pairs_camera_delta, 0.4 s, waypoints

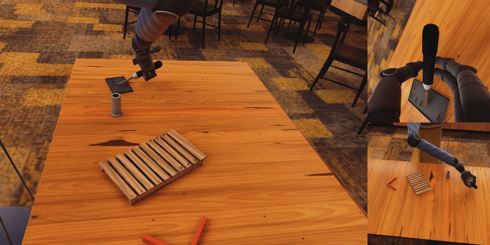R -182 -247 1398, -7 23 97, 50 85 -17, 23, tips 0 -23 176, 15 22 178, -15 22 178. Base. Camera 708, 10 -81 -58

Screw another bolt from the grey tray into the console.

position x=+2 y=-2 z=-1 rotation rx=+1.3 ry=-0.4 rz=+0.3 grip=-15 thumb thumb_x=+0 thumb_y=+21 thumb_z=-8 index index_x=+0 index_y=-18 index_z=-7 middle middle_x=+0 middle_y=-18 middle_z=-6 | base forward=+0 left=+0 turn_left=+0.0
